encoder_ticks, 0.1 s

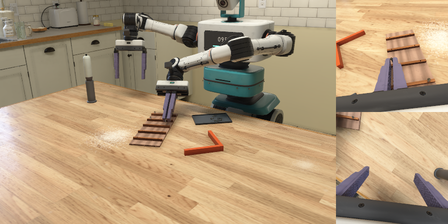R joints 136 73 -121 116 -76 83 13, 424 -328 889, 21 11 -97, 46 -89 0, 117. L joints 95 -3 -109 89 -131 99 120, 563 14 804, 72 37 -59, 44 -90 -1, 6. Torso joints 205. Base. Camera 1455 799 1275, -71 -62 -35, -65 76 -3
3597,2881,670,3368,1183,2997,2197,117,3133,2011,809,3058,562,3175,3416,6,205,0,0,2048

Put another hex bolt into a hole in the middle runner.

3597,2881,670,3369,1183,2997,2197,117,3122,2008,804,3053,551,3172,3434,6,205,0,0,2048
